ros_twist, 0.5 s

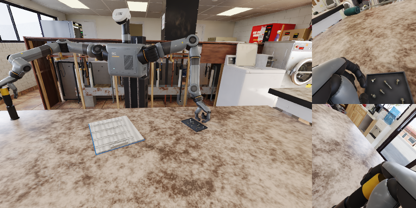R 557 -599 913, 6 -5 -100, 77 -63 7, 52, tips 17 12 124, 27 81 125, 6 81 125, -13 40 67. L 269 610 783, 22 -13 -97, -31 -95 6, 2, tips 17 -33 108, 25 -59 109, 6 -44 75, -13 -41 66. Base. Camera 1150 526 1245, -90 -23 -38, -26 97 2

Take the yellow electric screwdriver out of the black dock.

right_twist: {linear: {x: 0.003, y: 0.001, z: -0.010}, angular: {x: 0.00, y: 0.00, z: 0.00}}
right_gripper: {position: 0.053}
right_thumb: {thumb_x: 0.000, thumb_y: 0.000, thumb_z: 0.000}
right_index: {index_x: 0.000, index_y: 0.000, index_z: 0.000}
right_middle: {middle_x: 0.000, middle_y: 0.000, middle_z: 0.000}
right_ring: {ring_x: 0.000, ring_y: 0.000, ring_z: 0.000}
left_twist: {linear: {x: 0.000, y: 0.000, z: 0.000}, angular: {x: 0.00, y: 0.00, z: 0.00}}
left_gripper: {position: 0.002}
left_thumb: {thumb_x: 0.000, thumb_y: 0.000, thumb_z: 0.000}
left_index: {index_x: 0.000, index_y: 0.000, index_z: 0.000}
left_middle: {middle_x: 0.000, middle_y: 0.000, middle_z: 0.000}
left_ring: {ring_x: 0.000, ring_y: 0.000, ring_z: 0.000}
cmd_vel: {linear: {x: 0.000, y: 0.000}, angular: {z: 0.000}}
